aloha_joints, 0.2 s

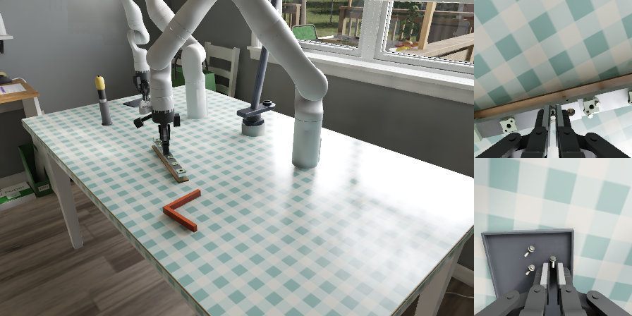R joints -53 40 36 121 -45 33 -46, 134 -696 788, 0 0 -100, -20 98 0, 8. L joints 42 40 5 99 -5 40 -7, 434 22 826, 2 -1 -100, -48 -88 0, 5. Camera 981 1032 1339, -59 -68 -44, -76 65 -1
[0.741, 0.692, 0.085, 1.724, -0.085, 0.706, -0.117, 0.06, -0.931, 0.705, 0.628, 2.116, -0.789, 0.571, -0.798, 0.09]

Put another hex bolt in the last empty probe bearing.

[0.733, 0.707, 0.080, 1.690, -0.088, 0.747, -0.111, 0.00, -0.937, 0.711, 0.620, 2.116, -0.796, 0.565, -0.791, 0.11]
